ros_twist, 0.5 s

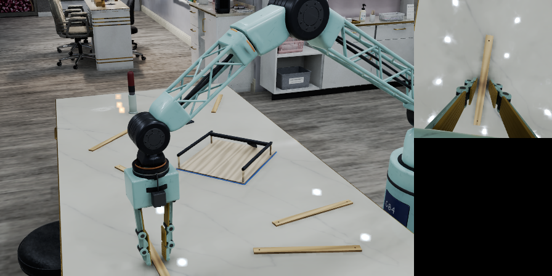R 973 128 30, 0 0 -100, -99 -13 0, 38. Base. Camera 1134 1190 786, -25 -89 -38, -96 28 -1

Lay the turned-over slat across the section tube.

twist: {linear: {x: 0.000, y: 0.000, z: -0.011}, angular: {x: 0.00, y: 0.00, z: 0.00}}
gripper: {position: 0.010}
cmd_vel: {linear: {x: 0.000, y: 0.000}, angular: {z: 0.000}}
